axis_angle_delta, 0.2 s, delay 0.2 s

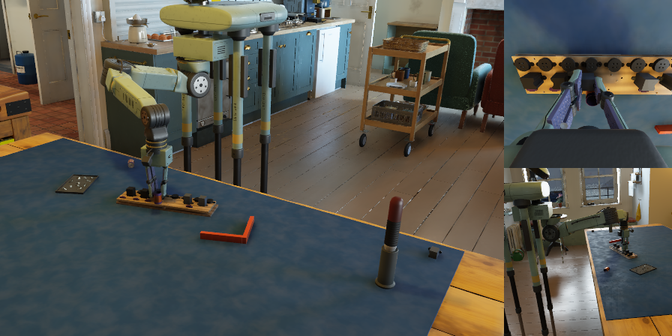R 728 250 49, 0 -1 -100, -30 95 -1, 20. Base. Camera 1800 1251 707, -79 -48 -37, -53 85 2

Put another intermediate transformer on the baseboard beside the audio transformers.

position: 0.0 0.1 -0.4; gripper: 1.1
